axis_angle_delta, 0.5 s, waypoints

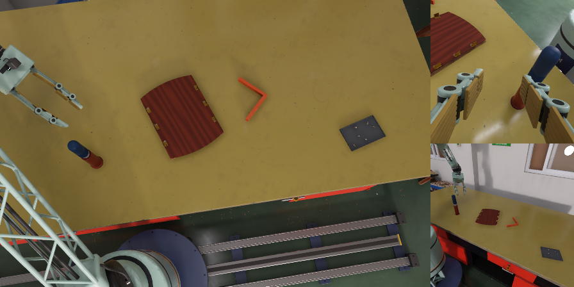R 592 116 214, -50 -59 -63, -81 58 8, 61. Base. Camera 107 -308 1235, 30 -3 -95, -14 -99 -1

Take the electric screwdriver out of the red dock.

position: -6.8 1.9 0.0; rotation: -0.66 0.24 -0.71 17.1
base: 0.0 0.0 0.0
